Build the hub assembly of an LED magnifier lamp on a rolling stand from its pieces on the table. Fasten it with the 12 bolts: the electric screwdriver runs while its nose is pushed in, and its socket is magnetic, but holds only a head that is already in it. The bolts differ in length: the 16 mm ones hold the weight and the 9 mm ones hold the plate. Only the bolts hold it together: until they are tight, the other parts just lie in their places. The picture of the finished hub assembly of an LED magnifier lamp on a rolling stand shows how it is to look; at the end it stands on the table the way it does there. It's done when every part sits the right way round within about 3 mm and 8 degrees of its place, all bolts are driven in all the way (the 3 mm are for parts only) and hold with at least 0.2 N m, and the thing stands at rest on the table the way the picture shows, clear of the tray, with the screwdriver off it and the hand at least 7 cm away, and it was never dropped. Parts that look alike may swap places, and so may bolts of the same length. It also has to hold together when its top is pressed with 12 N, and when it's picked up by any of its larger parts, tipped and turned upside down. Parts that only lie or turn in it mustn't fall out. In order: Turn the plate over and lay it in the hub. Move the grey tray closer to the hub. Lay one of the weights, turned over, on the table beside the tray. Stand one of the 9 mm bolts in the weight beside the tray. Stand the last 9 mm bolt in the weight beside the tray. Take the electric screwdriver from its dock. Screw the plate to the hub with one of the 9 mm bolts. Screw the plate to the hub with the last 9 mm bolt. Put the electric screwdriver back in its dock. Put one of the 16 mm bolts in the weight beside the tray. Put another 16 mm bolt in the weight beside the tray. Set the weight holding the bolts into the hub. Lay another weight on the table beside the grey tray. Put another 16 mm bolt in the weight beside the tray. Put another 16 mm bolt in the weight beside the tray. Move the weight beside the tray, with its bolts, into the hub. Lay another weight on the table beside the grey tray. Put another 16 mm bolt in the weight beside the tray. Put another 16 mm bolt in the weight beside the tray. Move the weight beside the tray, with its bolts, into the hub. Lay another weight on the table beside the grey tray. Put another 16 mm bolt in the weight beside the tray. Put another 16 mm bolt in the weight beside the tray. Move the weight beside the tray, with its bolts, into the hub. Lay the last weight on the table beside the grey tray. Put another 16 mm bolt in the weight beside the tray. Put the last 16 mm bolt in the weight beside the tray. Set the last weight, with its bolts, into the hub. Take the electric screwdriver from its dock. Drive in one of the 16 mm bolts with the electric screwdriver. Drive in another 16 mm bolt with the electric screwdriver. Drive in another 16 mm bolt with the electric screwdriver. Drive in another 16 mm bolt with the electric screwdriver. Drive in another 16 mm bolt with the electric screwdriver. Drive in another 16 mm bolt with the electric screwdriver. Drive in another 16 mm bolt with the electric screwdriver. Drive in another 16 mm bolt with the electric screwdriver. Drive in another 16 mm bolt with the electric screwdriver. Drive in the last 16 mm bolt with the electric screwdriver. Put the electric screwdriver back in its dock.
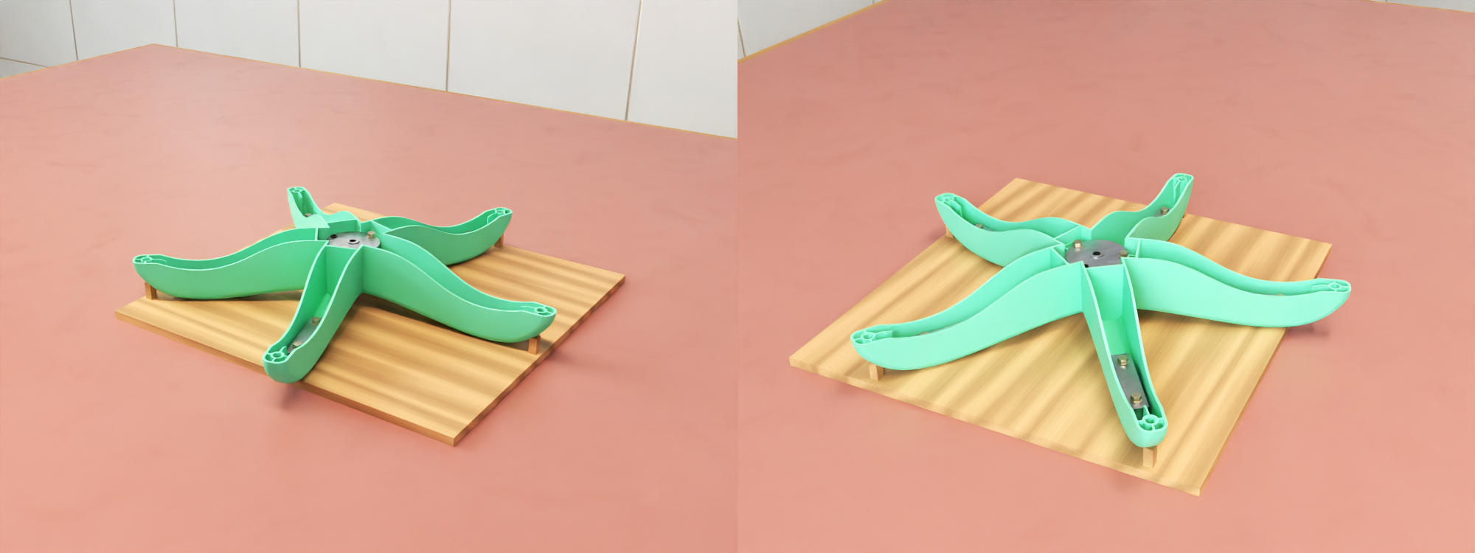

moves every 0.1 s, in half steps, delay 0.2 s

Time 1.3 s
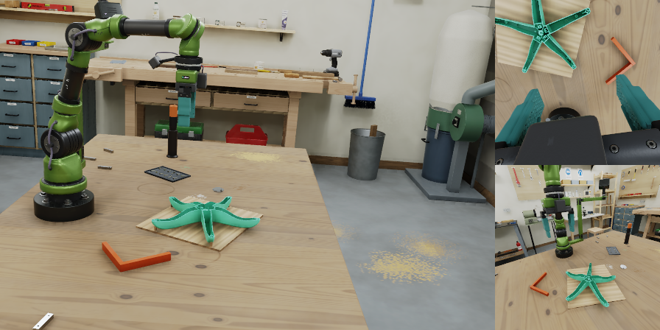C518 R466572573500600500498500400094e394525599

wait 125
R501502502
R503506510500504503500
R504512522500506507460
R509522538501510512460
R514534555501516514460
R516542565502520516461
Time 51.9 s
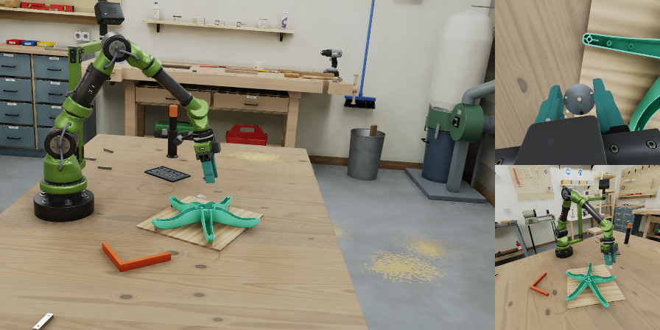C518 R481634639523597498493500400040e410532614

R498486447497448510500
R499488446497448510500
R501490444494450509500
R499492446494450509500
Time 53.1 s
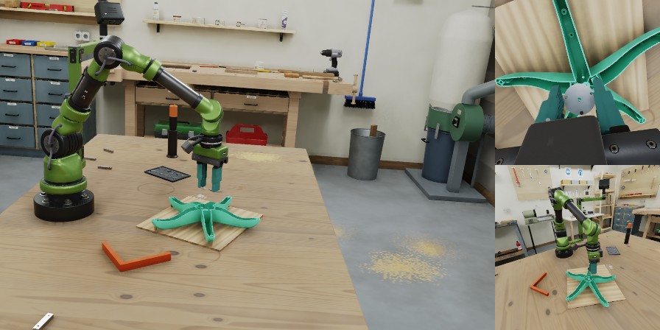C518 R480628604501600501587500450040e412534594

R500512497
R500506500499500498500
hold
hold
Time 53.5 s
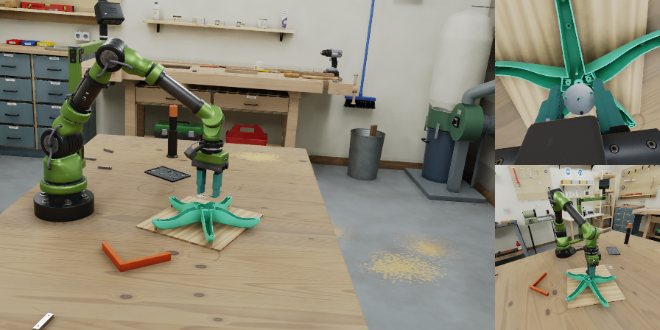C518 R481632601499600500590500457040e414535593

hold
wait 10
R500506500e503504490
R500512500
R499518498
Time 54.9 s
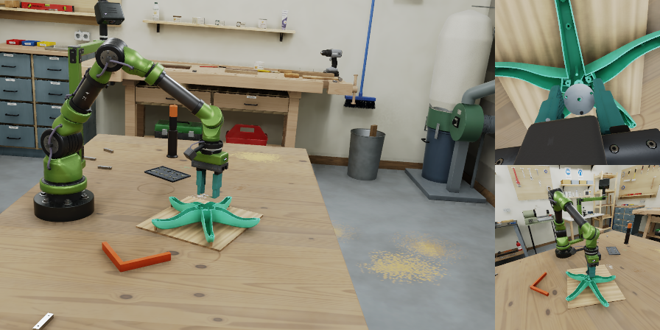C518 R481632601500600499590500457040e414535593

R500524500
R500522500501500502500
R500518500
R500514500
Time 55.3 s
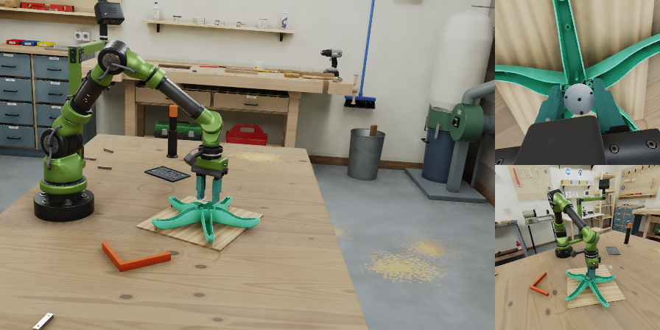C518 R481637601500600500590500457040e416536591

R498510501
R500506500
R500506500
hold
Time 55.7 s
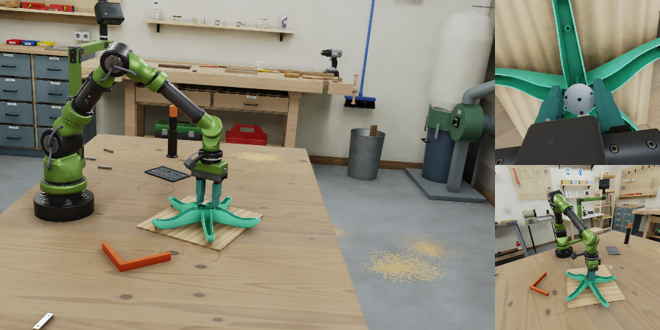C518 R481639601500600500590500457040e417538591

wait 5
R500500500500500500514
R500500500500500500505
hold
hold
hold
hold
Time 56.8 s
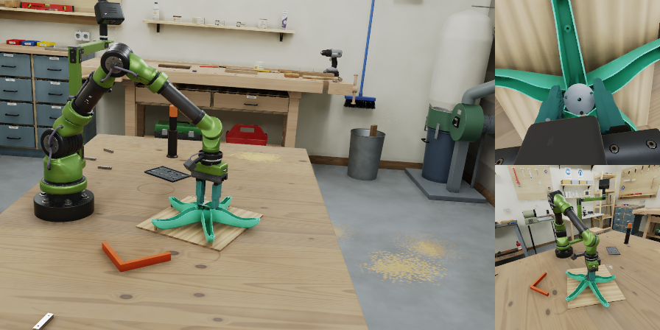C518 R481640601500600500590500457040e418538591

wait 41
R500494500
R500488500
R498478504502502499500
R498470511502504499523
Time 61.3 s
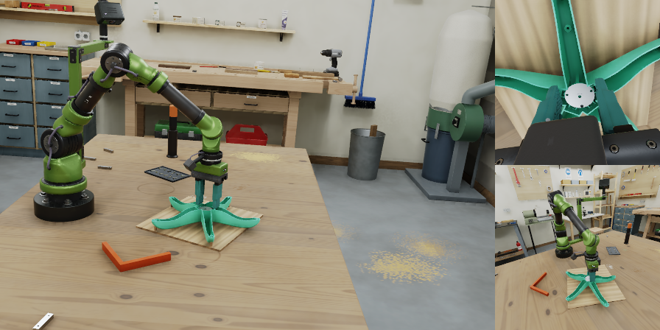C518 R480639601499600500590500457045e418538591

R496466528500512500500
R495466546502520499500
R491474564503530498500
R490480580503538498500
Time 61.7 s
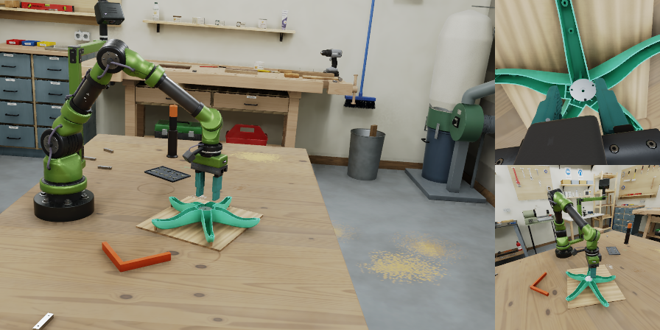C518 R480633604500600501588500453050e414535593

R489486588503542498500
R486490591505544496500
R483492590505544496500
R480494590503544498500
